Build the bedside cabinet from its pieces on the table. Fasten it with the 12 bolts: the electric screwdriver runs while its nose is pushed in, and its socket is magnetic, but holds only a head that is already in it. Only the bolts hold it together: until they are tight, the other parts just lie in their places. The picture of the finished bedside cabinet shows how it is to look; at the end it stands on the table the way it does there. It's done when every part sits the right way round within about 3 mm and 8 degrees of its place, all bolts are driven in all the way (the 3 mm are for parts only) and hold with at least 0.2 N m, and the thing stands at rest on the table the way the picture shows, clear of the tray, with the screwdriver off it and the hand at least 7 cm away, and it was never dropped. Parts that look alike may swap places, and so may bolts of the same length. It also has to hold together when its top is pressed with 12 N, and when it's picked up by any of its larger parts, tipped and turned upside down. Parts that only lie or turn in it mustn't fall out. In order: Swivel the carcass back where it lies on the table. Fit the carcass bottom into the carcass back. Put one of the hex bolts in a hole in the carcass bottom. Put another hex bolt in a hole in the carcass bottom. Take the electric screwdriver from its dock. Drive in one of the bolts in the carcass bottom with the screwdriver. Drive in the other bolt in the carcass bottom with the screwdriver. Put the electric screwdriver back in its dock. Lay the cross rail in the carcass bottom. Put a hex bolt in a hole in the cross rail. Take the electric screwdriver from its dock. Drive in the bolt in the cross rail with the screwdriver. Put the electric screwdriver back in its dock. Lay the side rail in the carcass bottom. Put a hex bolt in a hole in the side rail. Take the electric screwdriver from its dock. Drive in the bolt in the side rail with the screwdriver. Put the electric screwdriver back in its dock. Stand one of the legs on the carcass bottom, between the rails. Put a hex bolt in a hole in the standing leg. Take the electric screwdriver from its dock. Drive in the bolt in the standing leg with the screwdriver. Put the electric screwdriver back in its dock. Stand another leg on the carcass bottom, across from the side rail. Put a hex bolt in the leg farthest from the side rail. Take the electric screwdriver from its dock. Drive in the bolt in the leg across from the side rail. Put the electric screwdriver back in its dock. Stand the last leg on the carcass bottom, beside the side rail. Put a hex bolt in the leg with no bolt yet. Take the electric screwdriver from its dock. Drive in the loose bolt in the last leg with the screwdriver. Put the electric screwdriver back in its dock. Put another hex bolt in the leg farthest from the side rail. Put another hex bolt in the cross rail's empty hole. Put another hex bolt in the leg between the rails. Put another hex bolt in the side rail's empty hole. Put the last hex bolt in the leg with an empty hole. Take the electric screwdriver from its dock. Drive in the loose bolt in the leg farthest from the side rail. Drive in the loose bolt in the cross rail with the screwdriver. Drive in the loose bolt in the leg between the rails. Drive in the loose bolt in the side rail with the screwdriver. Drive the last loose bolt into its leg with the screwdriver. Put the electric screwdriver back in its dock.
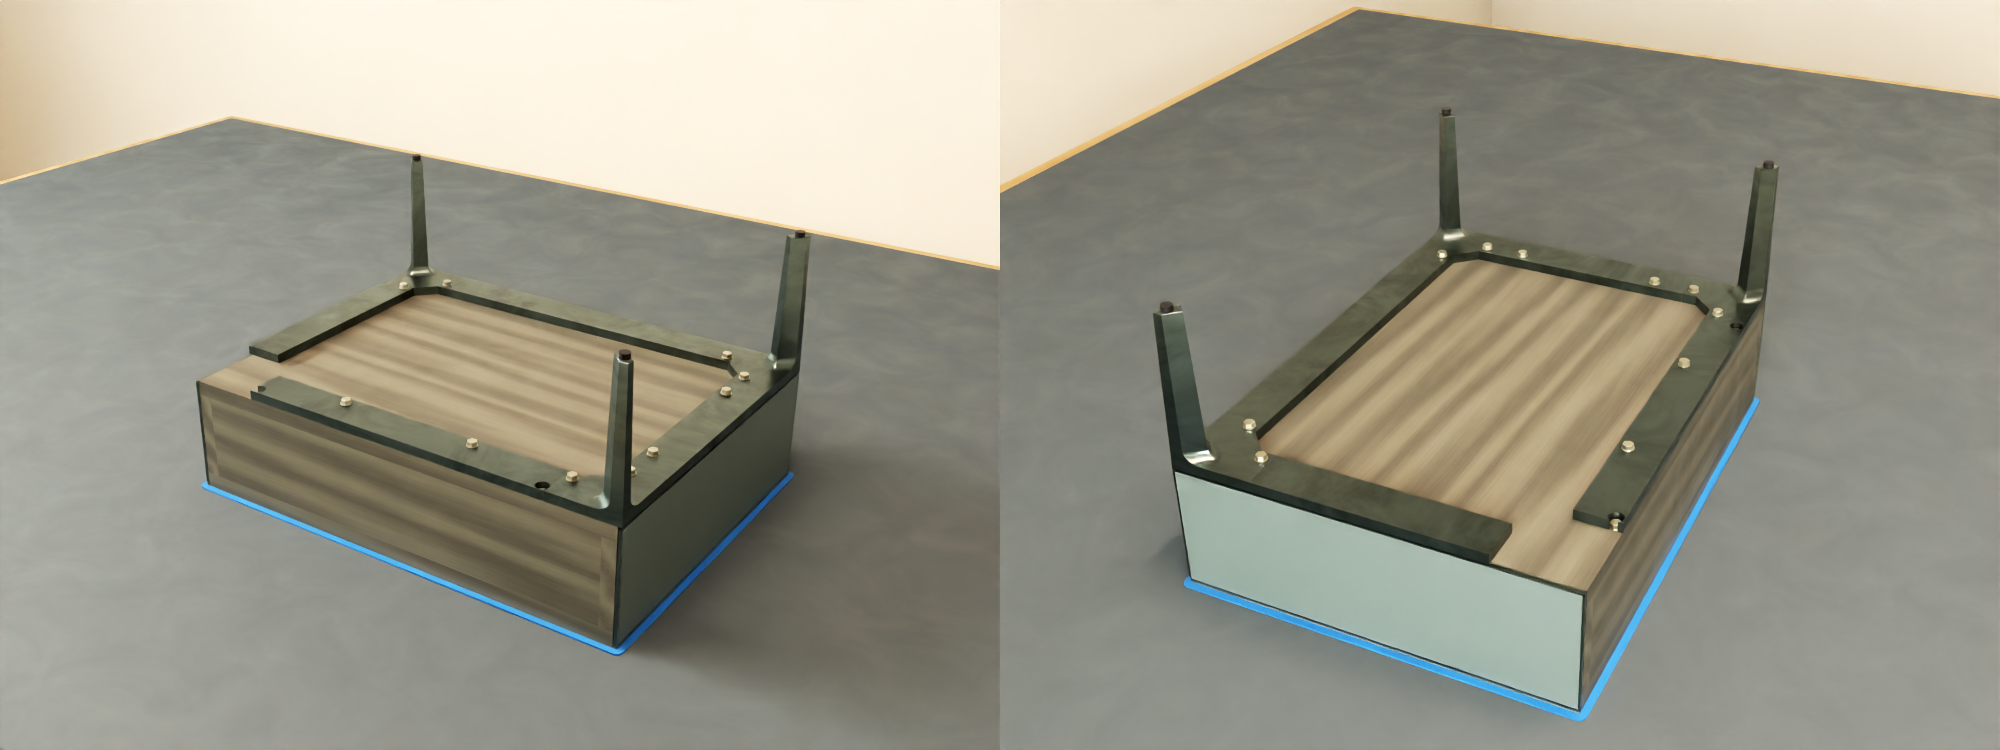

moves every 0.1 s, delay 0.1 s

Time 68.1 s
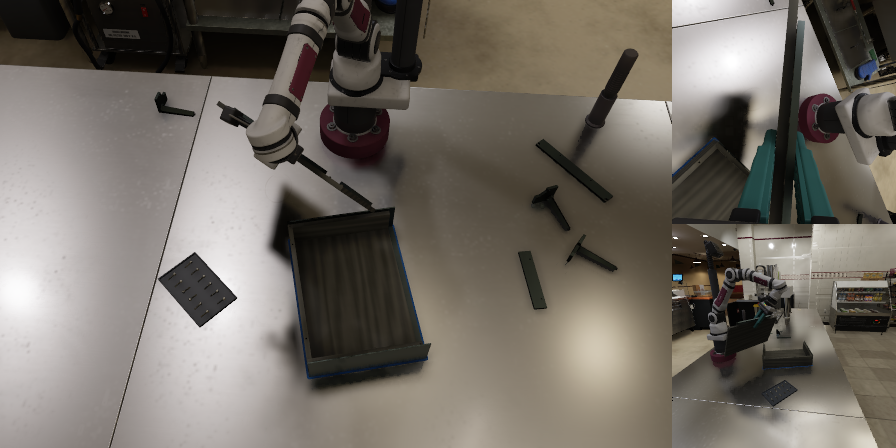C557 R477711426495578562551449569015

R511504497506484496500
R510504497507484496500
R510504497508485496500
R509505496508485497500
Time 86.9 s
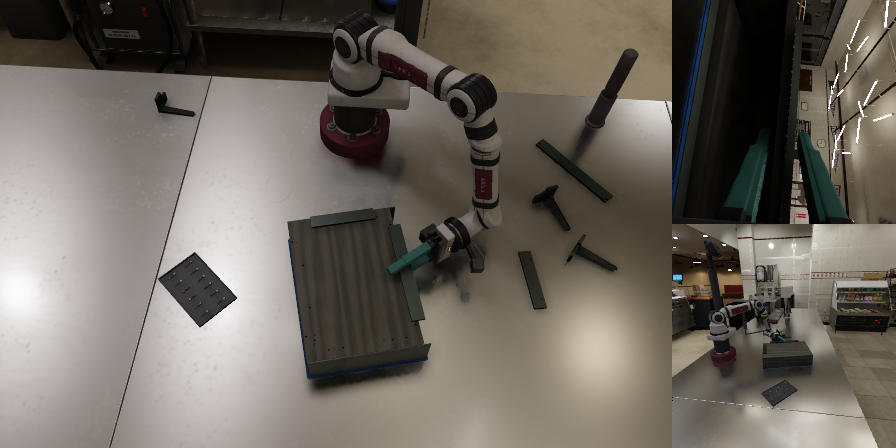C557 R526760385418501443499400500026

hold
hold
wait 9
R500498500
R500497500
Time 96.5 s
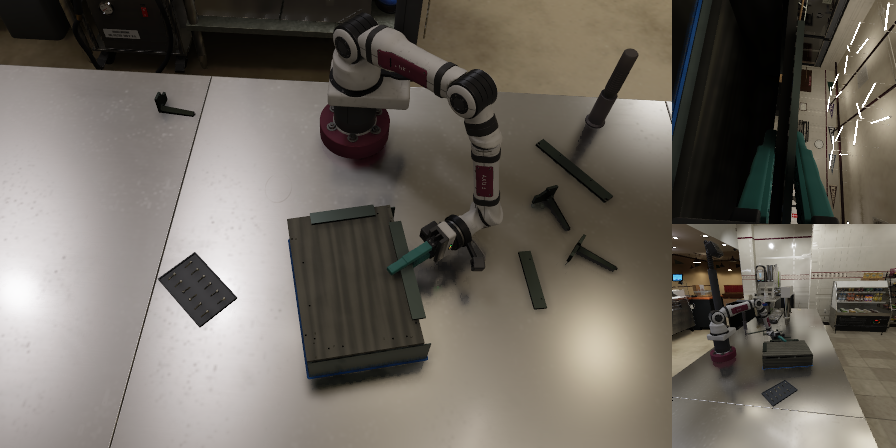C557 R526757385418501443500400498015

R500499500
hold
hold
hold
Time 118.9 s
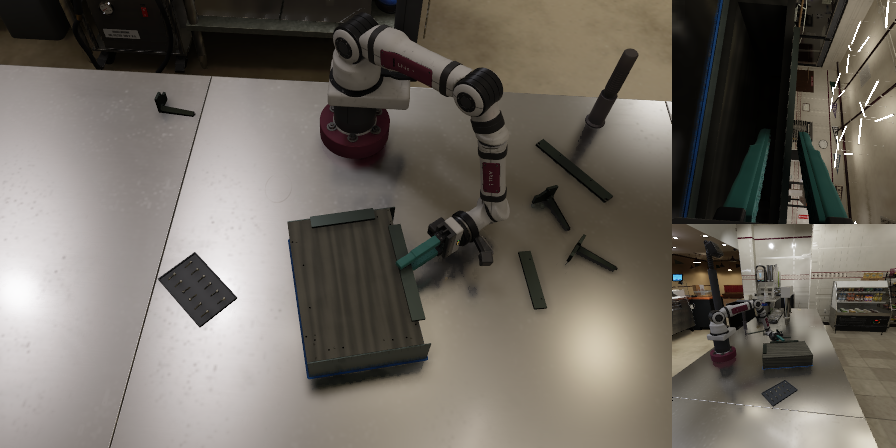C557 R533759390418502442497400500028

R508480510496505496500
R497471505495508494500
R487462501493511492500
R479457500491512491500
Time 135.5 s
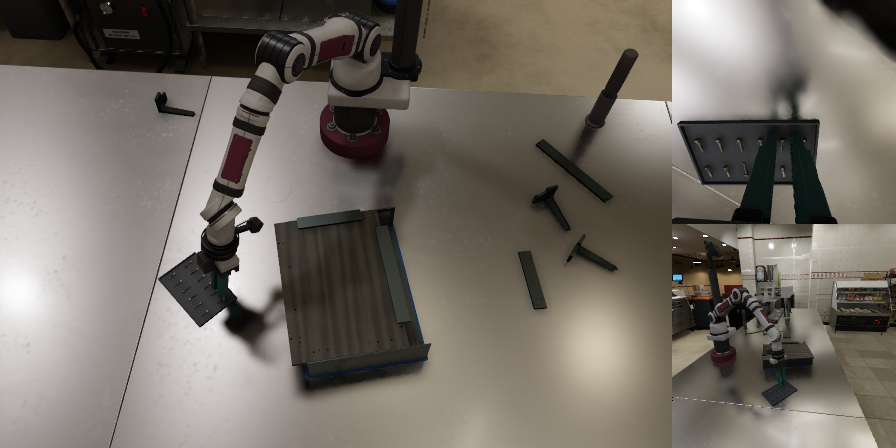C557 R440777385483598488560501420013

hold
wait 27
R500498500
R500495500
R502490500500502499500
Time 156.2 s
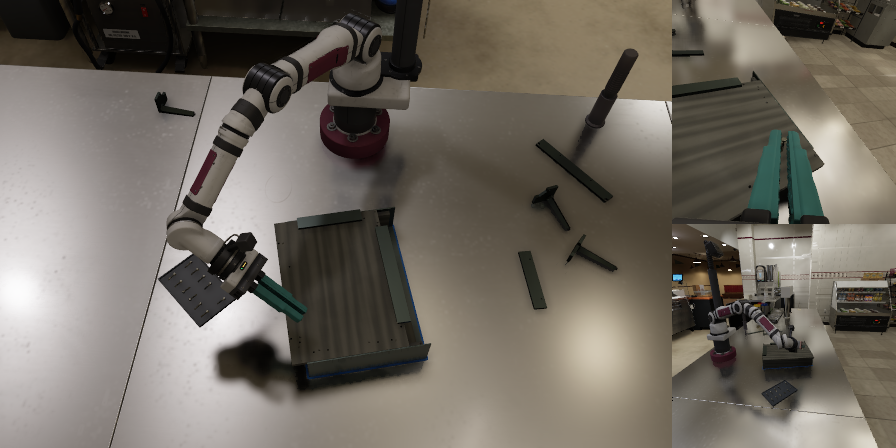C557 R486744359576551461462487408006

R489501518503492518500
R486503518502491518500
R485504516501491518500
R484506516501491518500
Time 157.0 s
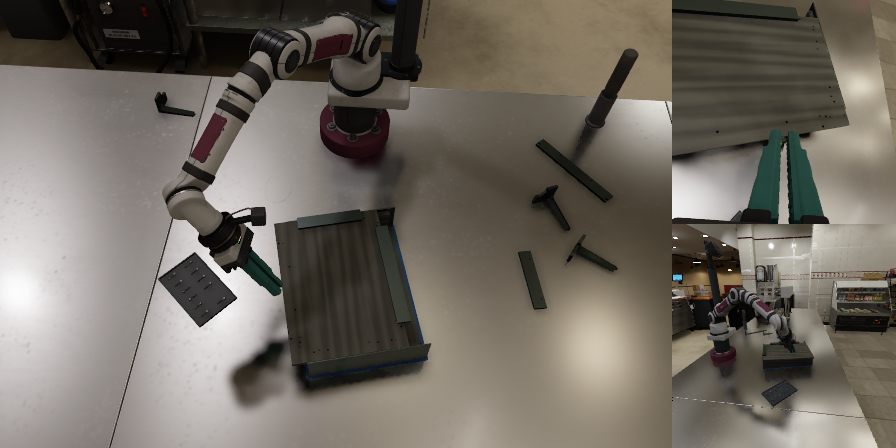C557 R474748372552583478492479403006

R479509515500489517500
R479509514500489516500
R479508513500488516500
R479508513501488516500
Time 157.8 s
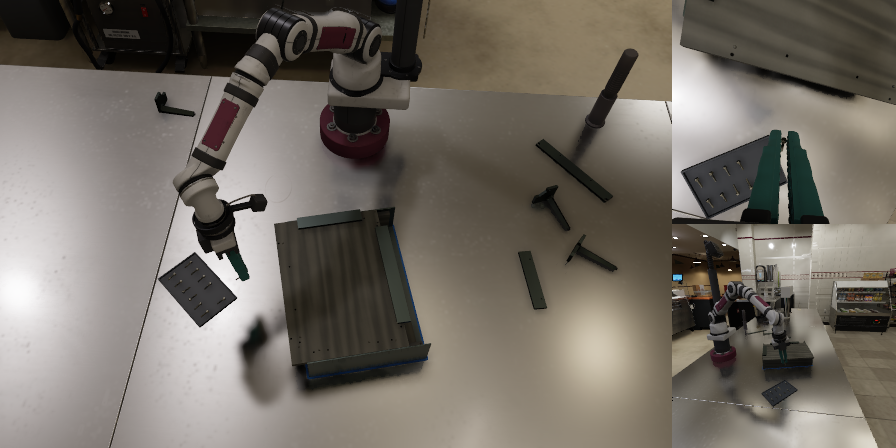C557 R454755383514598489536484408006

R480515506499487514500
R480517505499486514500
R479519504499486514500
R482521503499487513500
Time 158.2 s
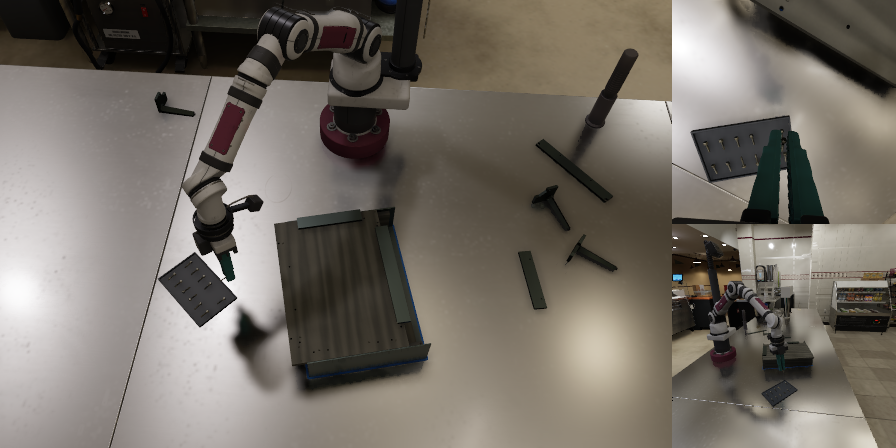C557 R446762385497599488556492418006

R486524502499488511500
R490524501499490509500
R493523501499493507500
R496520500500496504500
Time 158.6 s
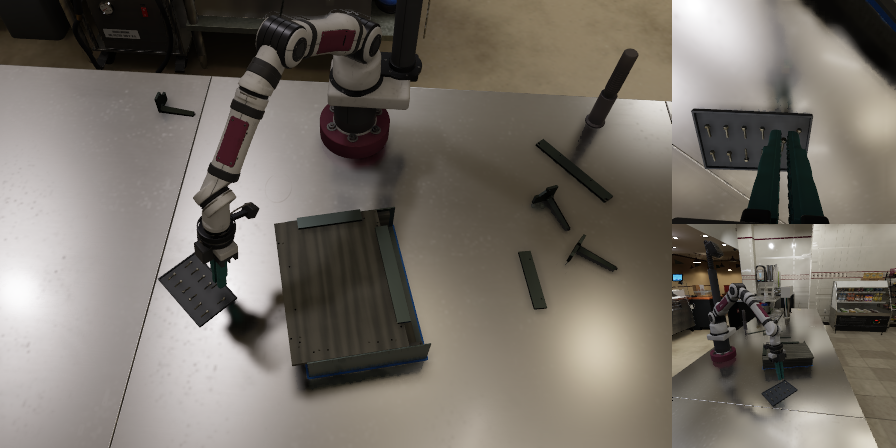C557 R441772386486598486568499427006

R499516499
R500511500
R501506500
R500503500
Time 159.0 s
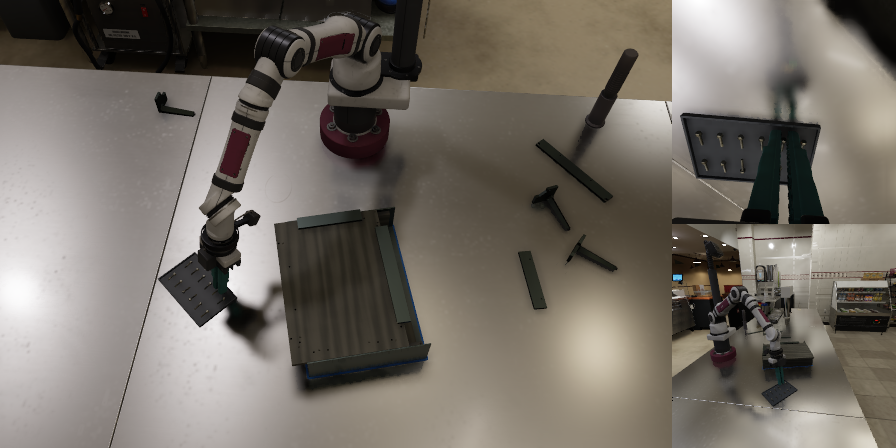C557 R441777386485598486569500428006

hold
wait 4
R500500500500500500514
R500501499500500500507
hold
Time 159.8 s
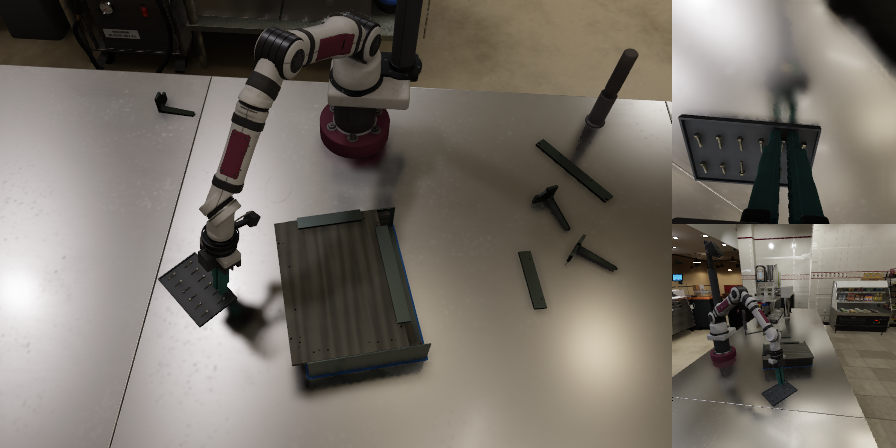C557 R441777386485598486569500428007

R500500499
hold
hold
hold
hold
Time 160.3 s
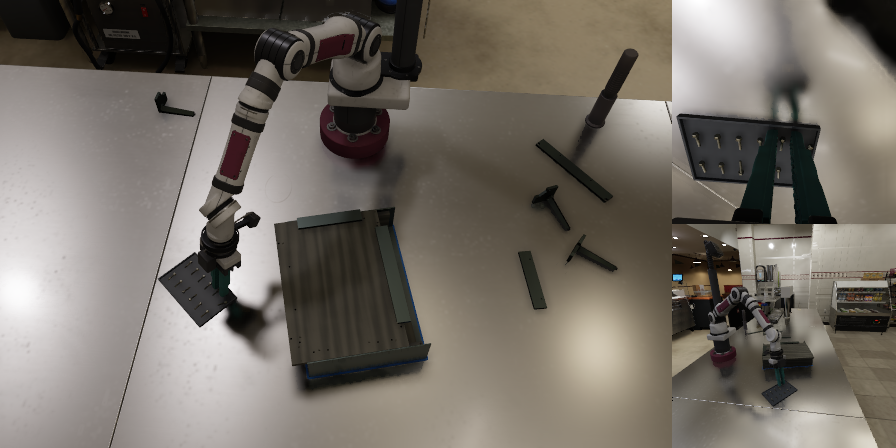C557 R441777385485598486569500428013

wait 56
R500498500
R500495499
R502491499501498500500
R505487499502496500500
R509485500503493500500
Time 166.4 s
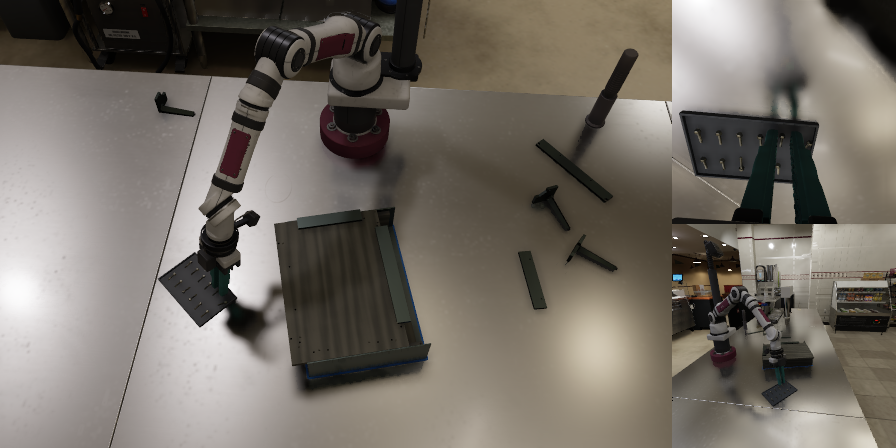C557 R441775385485598486570501428013

R512483500505490501500
R514483499507486501500
R516484498508484501500
R517486499509483501500
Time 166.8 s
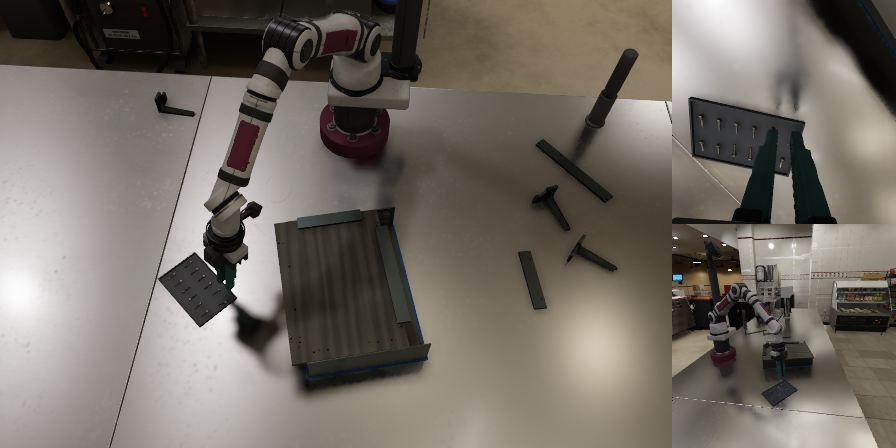C557 R446767385485599492581507442013

R517487500509482501500
R517487501509482501500
R517486501509483501500
R516487501509483501500
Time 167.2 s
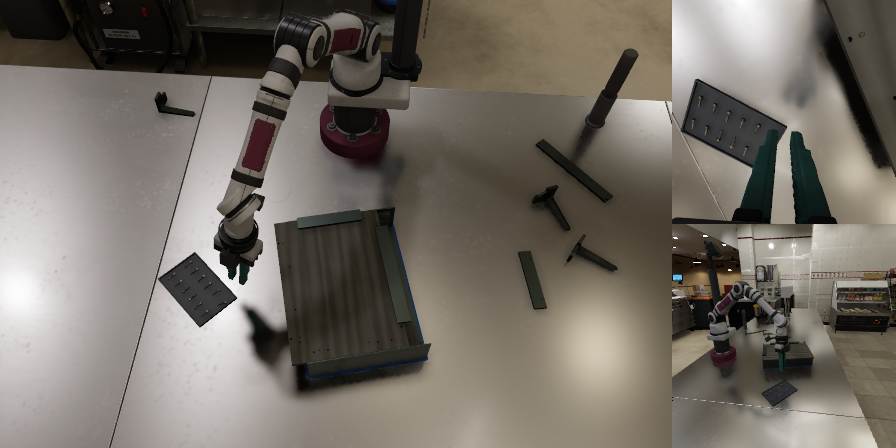C557 R453763385485599499592514462013

R515489501509483501500
R514490501509483501500
R513489502509483501500
R513490503509483501500
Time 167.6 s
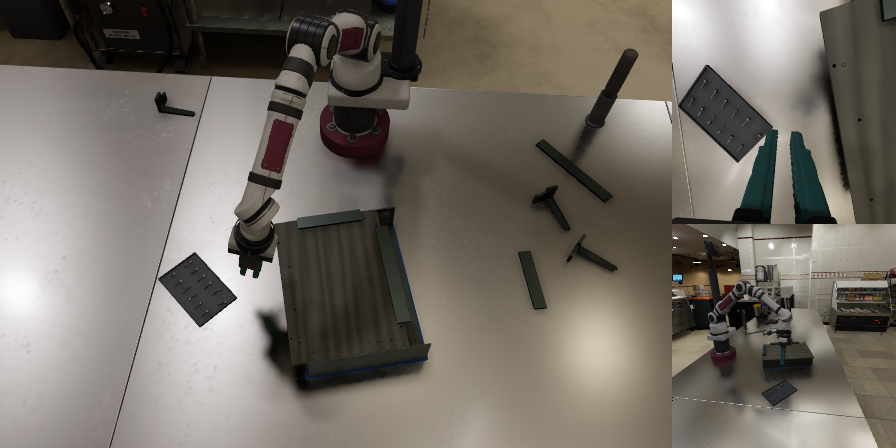C557 R460757385481598509598519492013

R513492503509483501500
R513492503509483501500
R512492503509483501500
R511491503509483502500
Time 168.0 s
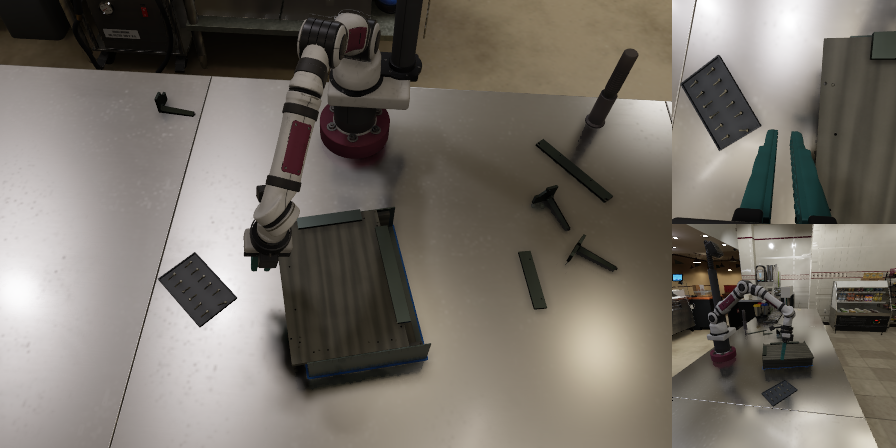C557 R465753387477596516596520519013

R511491503509483502500
R511491502510483501500
R511492502510483501500
R511493503510483502500
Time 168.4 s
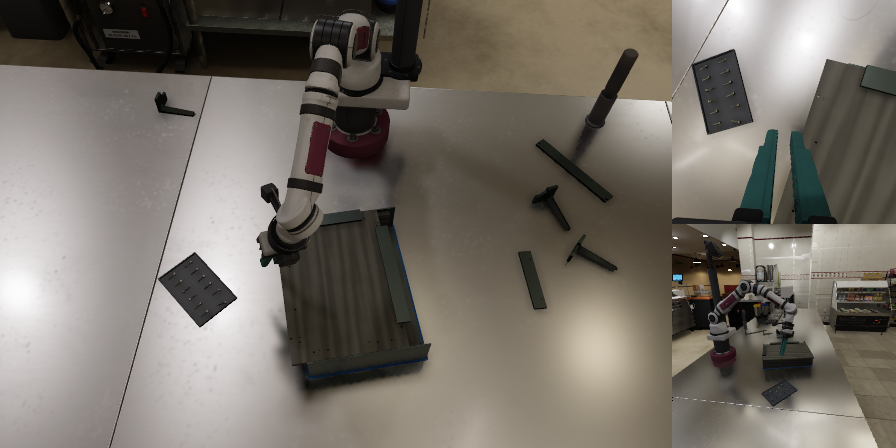C557 R470749387470593522588518545013

R511494504509483502500
R510494504510484502500
R510493504510484502515
R509494503510484502500
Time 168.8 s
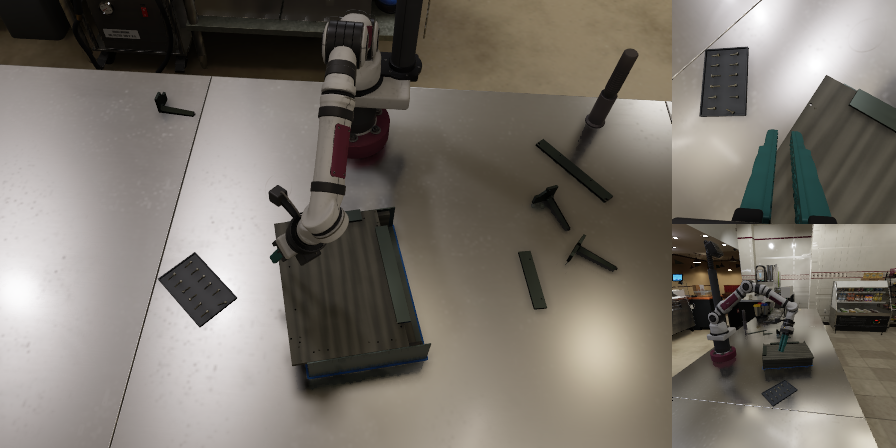C557 R474746389461588526573513567013

R508495504510484502500
R508495503510484502500
R509494503510484502500
R509494503511483502500
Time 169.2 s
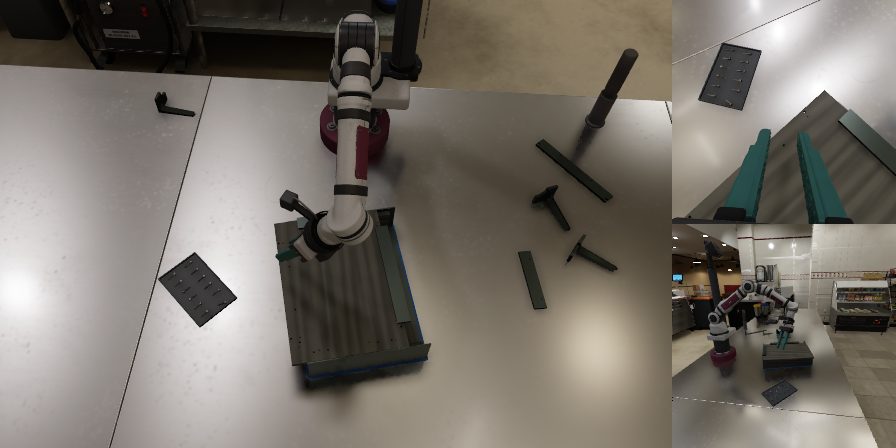C557 R478744390452583528555504583028

R510493503511484503500
R510494502511484503500
R509495501511484503500
R509495501511484503500
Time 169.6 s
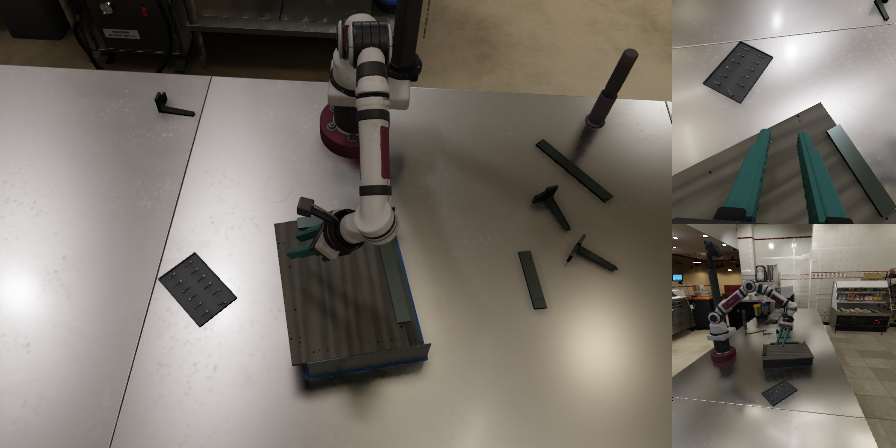C557 R482742391443578528537493593028

R510495501511485503500
R510495501511485503500
R509495500511485504500
R509494500510484504500
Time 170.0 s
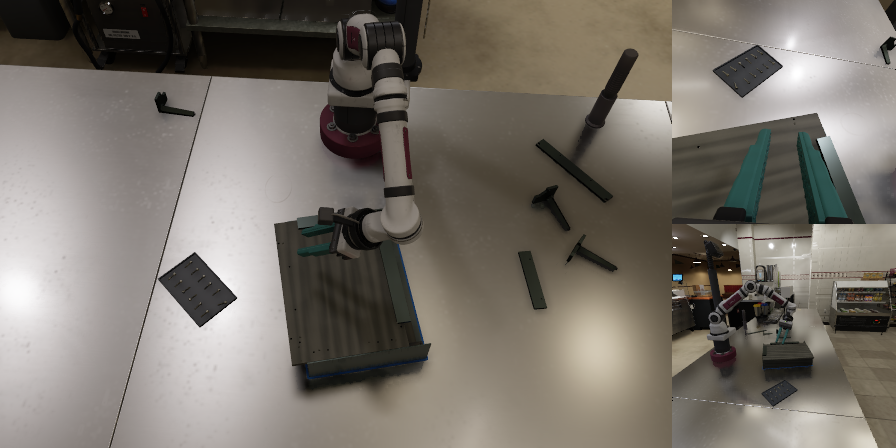C557 R486739392433569525513477597028

R510494500511485504500
R510494499511485505500
R510494498511485505500
R511494498511485505500
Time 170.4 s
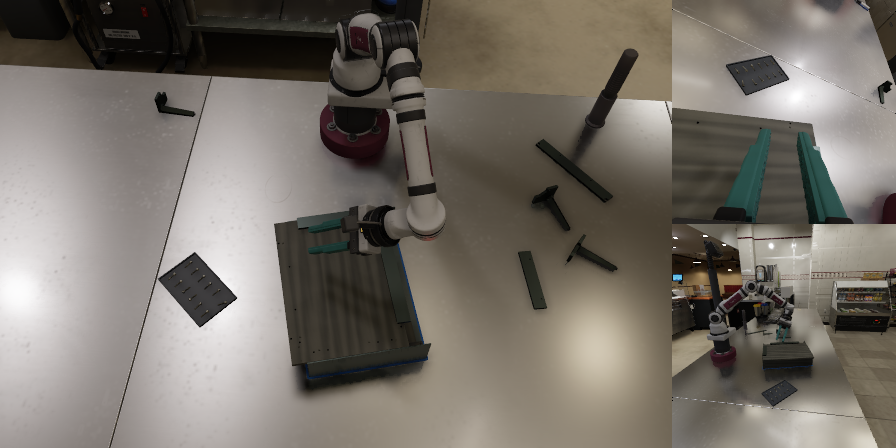C557 R490737391424562520495465593028

R512495499511485505500
R512496499511486506500
R512496499511486506500
R514496498512486507500
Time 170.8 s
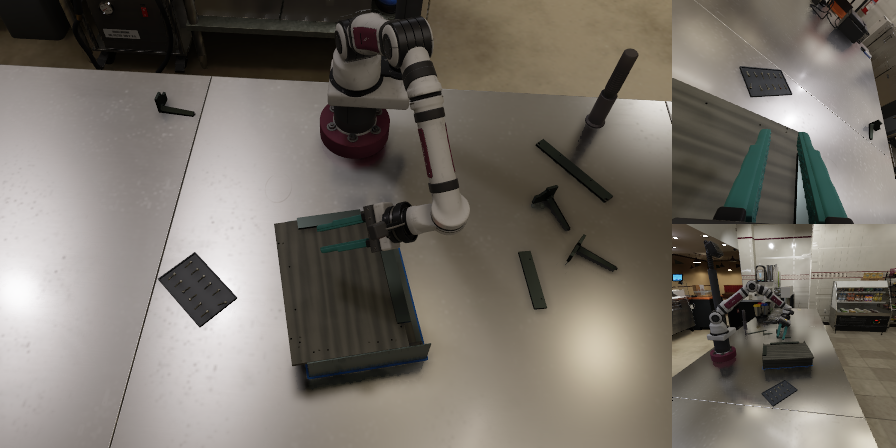C557 R494735391416553512480449584028

R515495497512486507500
R515496498511486507500
R515498499511486507500
R516499499511486508500
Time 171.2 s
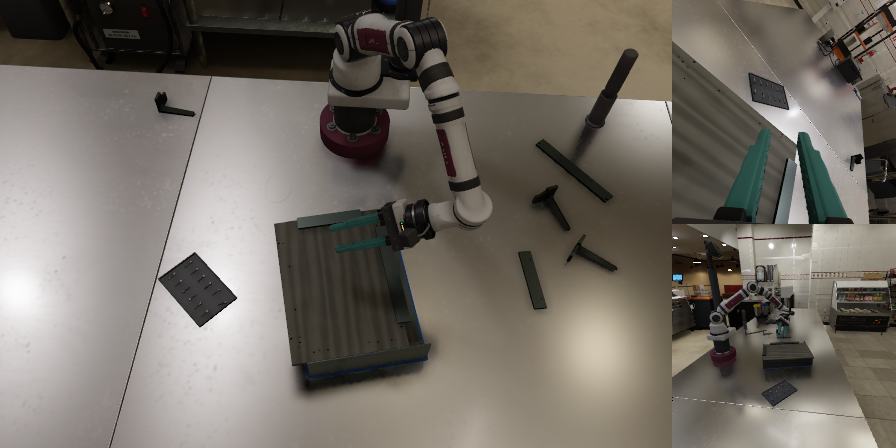C557 R501733390409542500469432566028

R517499499511486508500
R518500499511486508500
R519502499511487509500
R520504499510487509500
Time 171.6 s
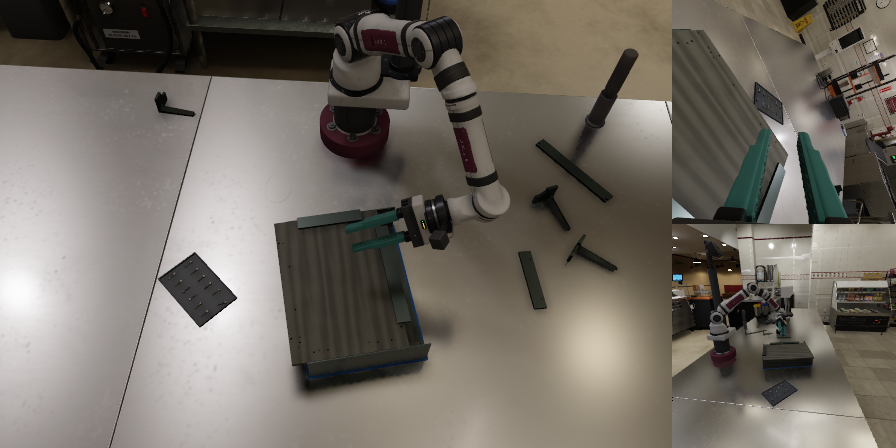C557 R509733390406532487466419547028

R521504501510487509500
R522506502510487510500
R522508503510487511500
R522510504509487511500
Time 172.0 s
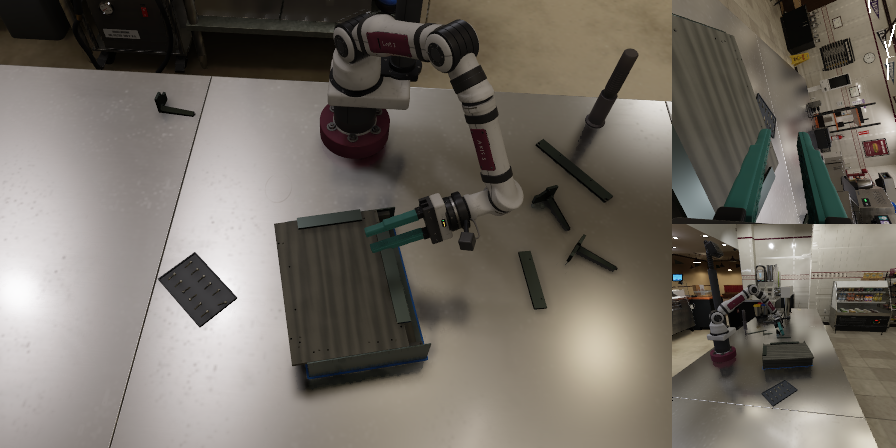C557 R517734390406523475470410531028

R522512505509488511500
R523514506509488511500
R524516507509488512500
R523518507508488512500
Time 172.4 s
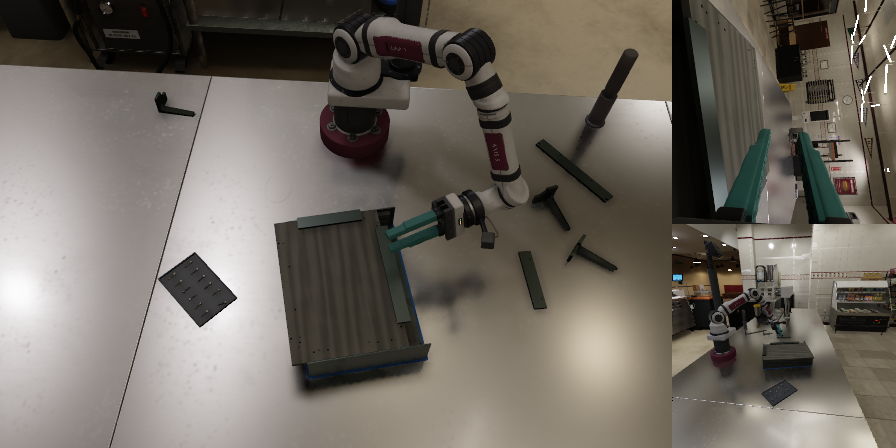C557 R528740392410510458484402512028

R521521506507490511500
R515524505506492508500
R509527503504494506500
R504526500502496503500
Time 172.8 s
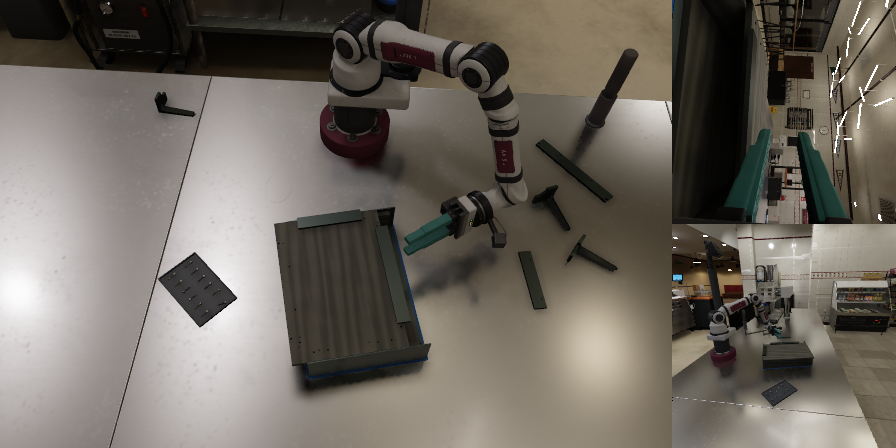C557 R535749395415501447498400501028

R500524499501498501500
R498518499
R498513500
R500507500
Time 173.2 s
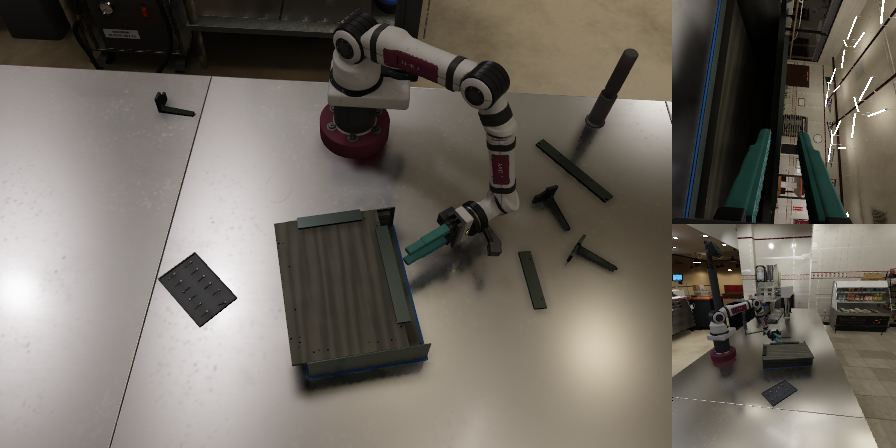C557 R535758394417500445500400500028

R500503500
hold
hold
hold
hold
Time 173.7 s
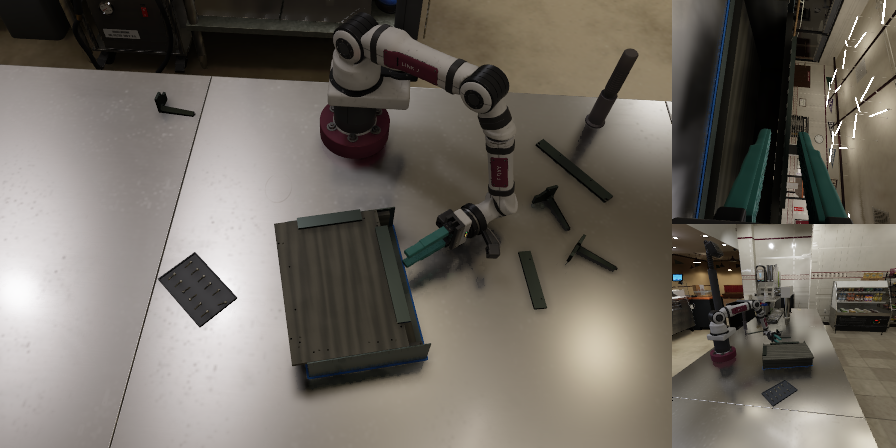C557 R535760394417500445500400500028

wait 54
R499500499
R496500497
R491500494
R485499491
R480499489
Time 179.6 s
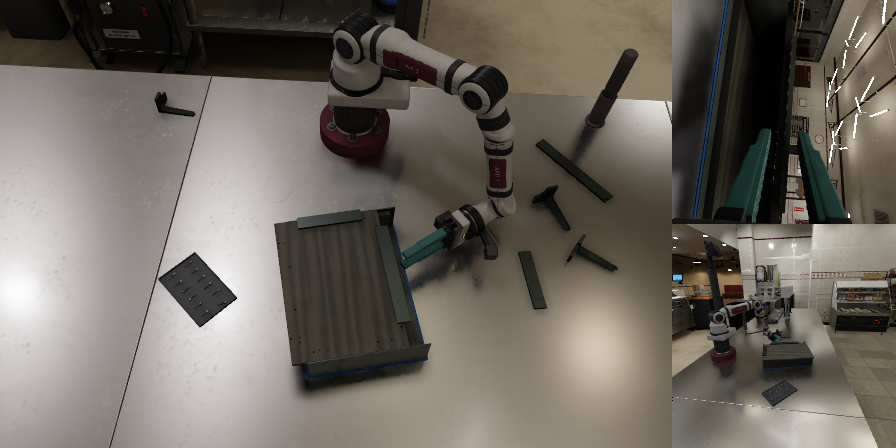C557 R533760393417500445500400500028

R478499488
R479499487
R480500488
R483501490
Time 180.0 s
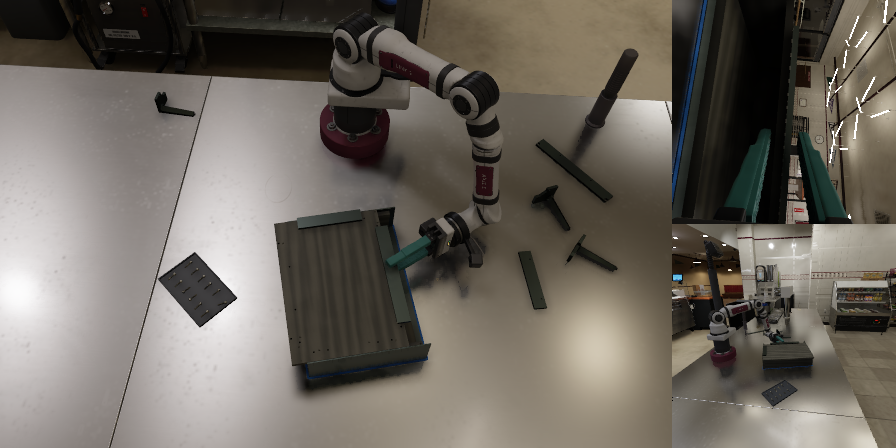C557 R524759387417500445500400500028

R489500493
R495499496
hold
hold
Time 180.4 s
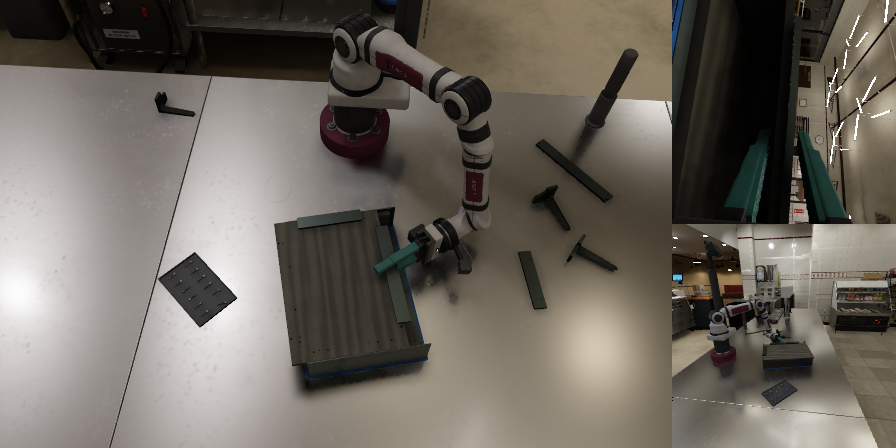C557 R520759385417500445500400500028

R500500500500500500472
hold
hold
hold
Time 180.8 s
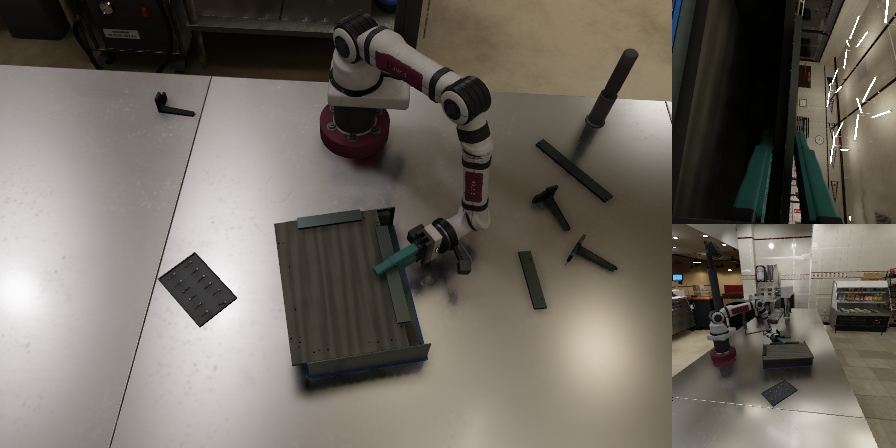C557 R520759385417500445500400500016

hold
hold
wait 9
R500497500
R500496499
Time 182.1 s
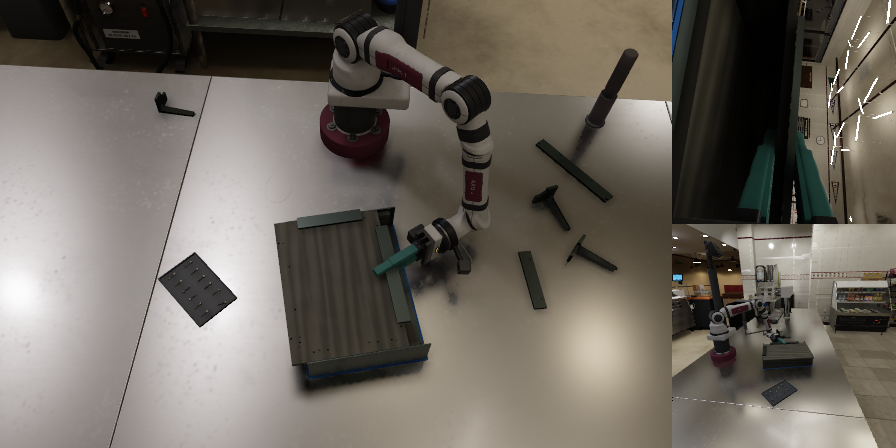C557 R520759385417501445499400499015

R500494500
R501492500
R503492500
R505492500499500502500
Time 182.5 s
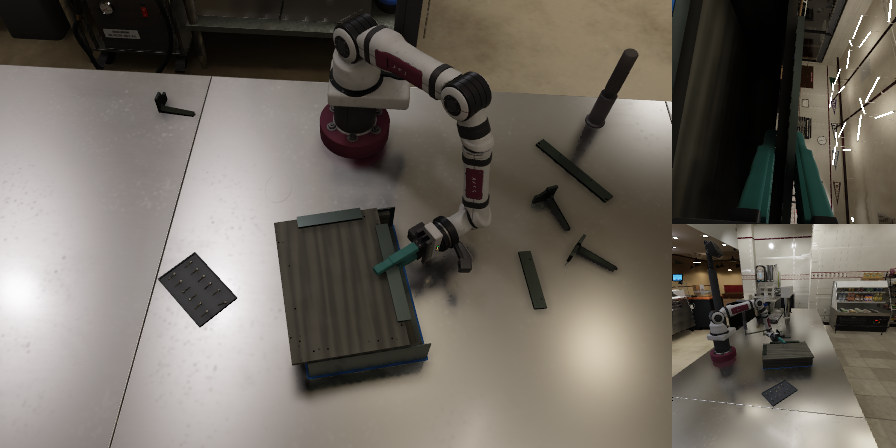C557 R520758385417502445498400499015

R508494501499500503500
R509496502
R510498502
R510498501
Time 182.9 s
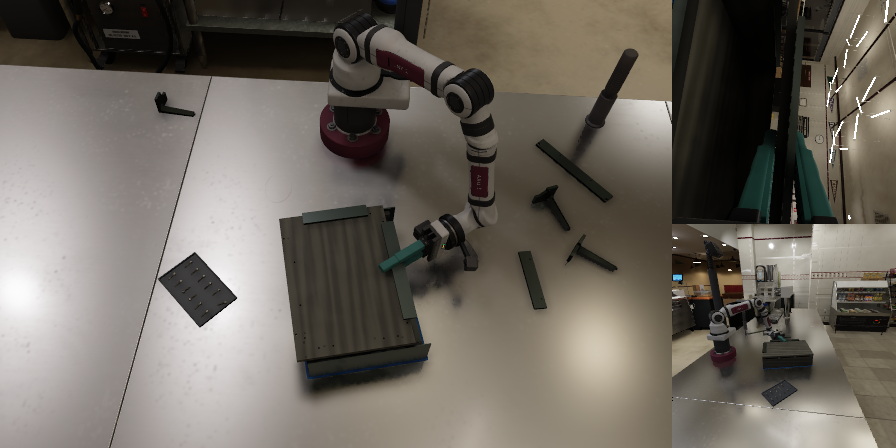C557 R523756385416500445500400500015

R507499501
R504499501
R501498500498500502500
R500498500
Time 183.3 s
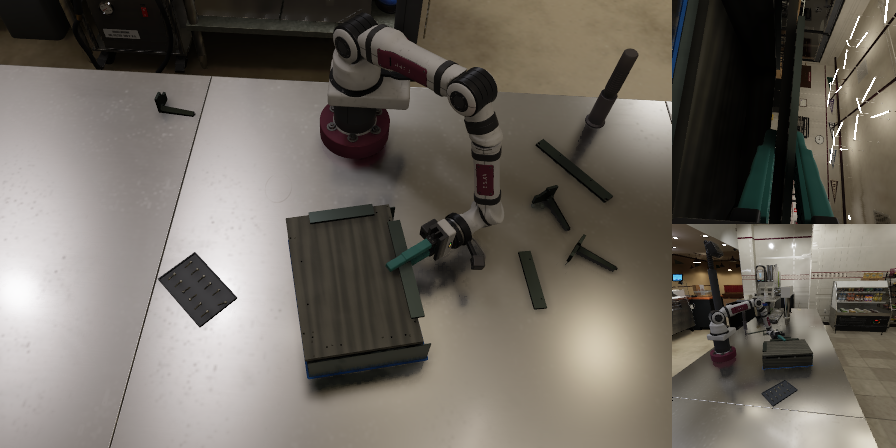C557 R526756386417500445500400500015

hold
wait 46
R500499500500500502500
R500499501
R500500502501499502500
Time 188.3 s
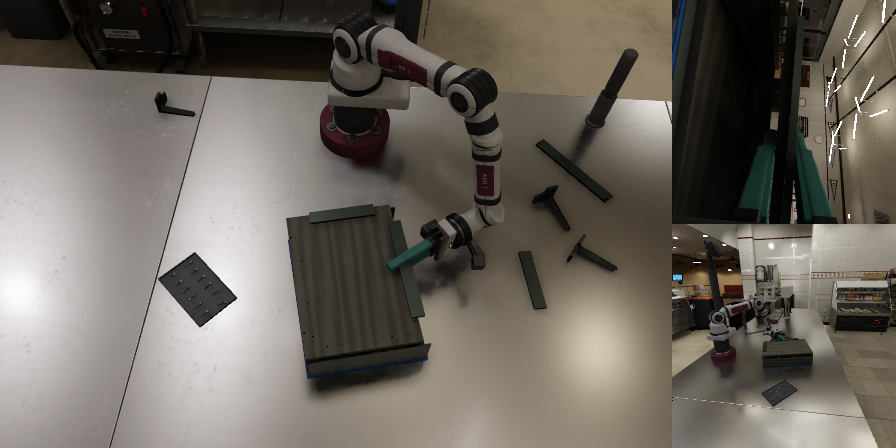C557 R526755386416500445500400500015

R501501503
R501502504501500502500
R500502504501500502500
R499502502
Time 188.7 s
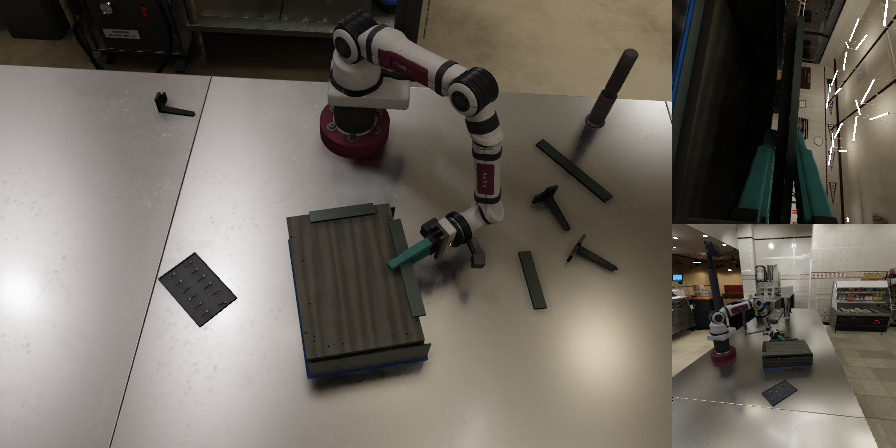C557 R526757387417501445500400498015

R499501500
hold
R500499500
hold
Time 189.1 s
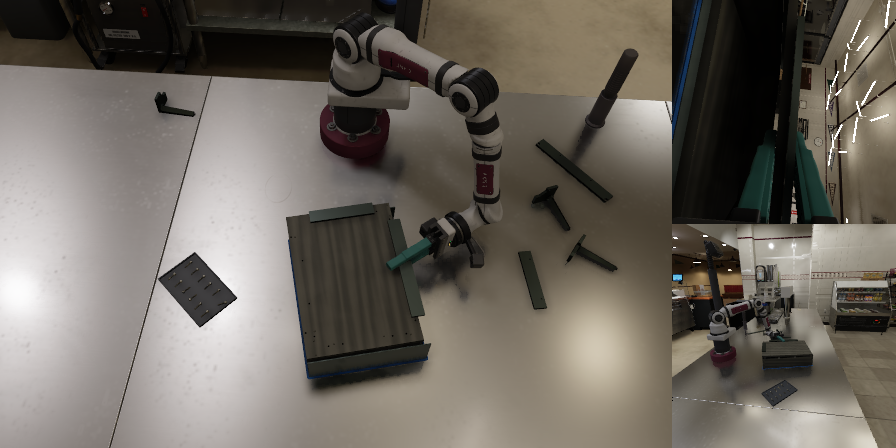C557 R526757387417501444501400497015

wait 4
R500499500
R500499499
R500499497
R500499497
R501499497
hold
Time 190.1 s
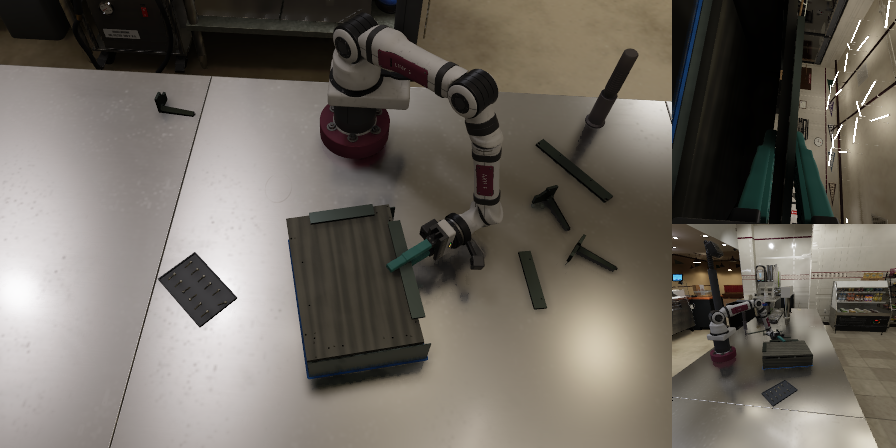C557 R526758386417501444501400497015

R501498498500499501500
R500498497
R501498497
R500499500499500502500
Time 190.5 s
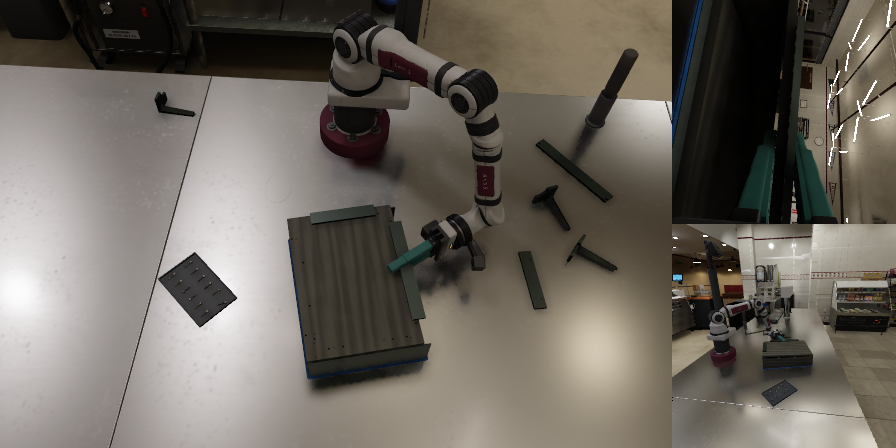C557 R526757386417502445500400497015

R500499500499499502500
hold
hold
hold
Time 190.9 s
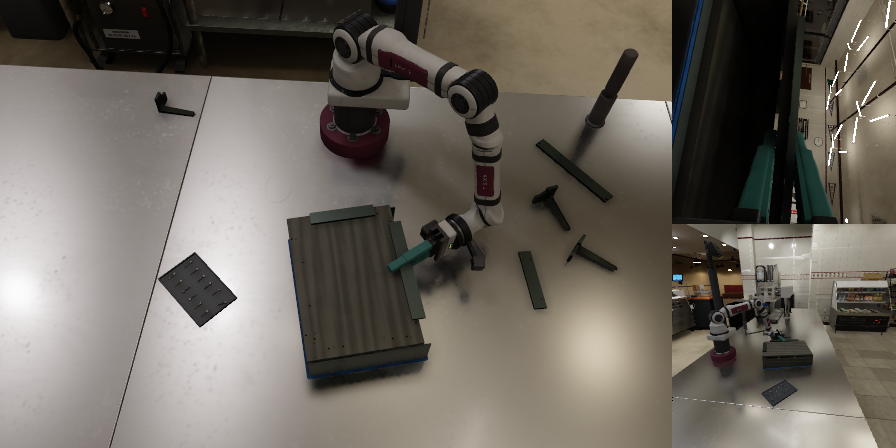C557 R526757386417501444501400497015

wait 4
R500499499
R499500499499499501500
R499501499498499501500
R499501499
R500501499
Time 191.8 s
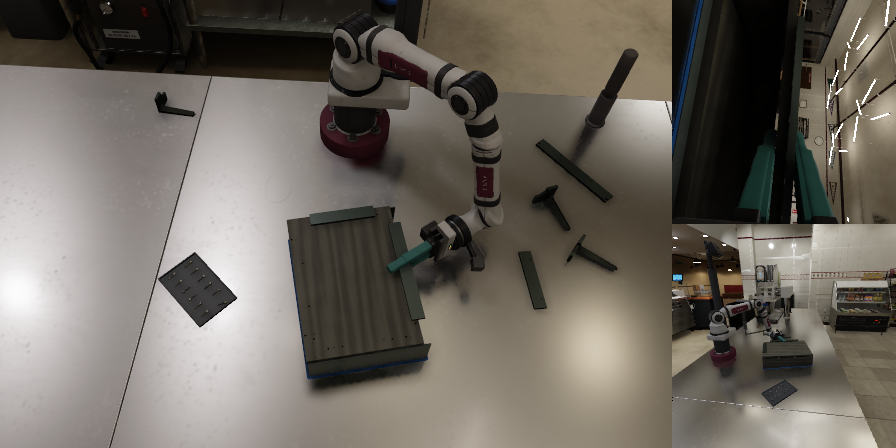C557 R526758386417500445500400499015

R500501499499499501500
R500502500
R500502500499499500500
R499502500
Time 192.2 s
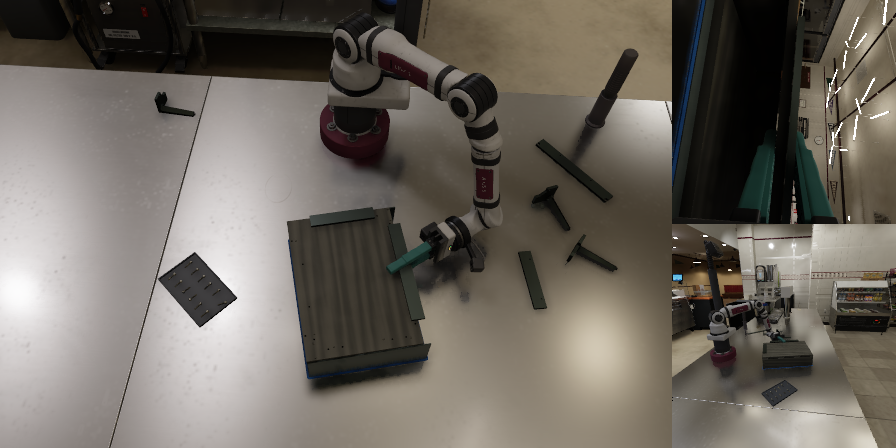C557 R526759386417501444499400500015

R499501500
R499501500499499500500
R499502500
hold
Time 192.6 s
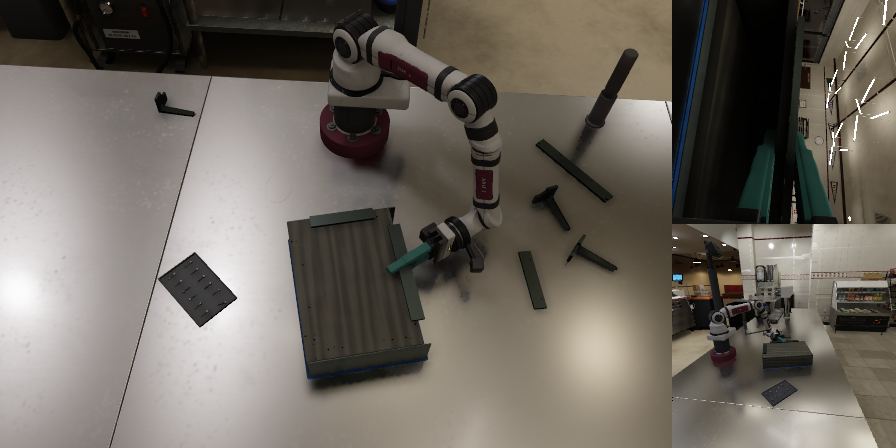C557 R526760386417500444500400500015

hold
hold
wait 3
R499502500501500498514
R499502500501500498513
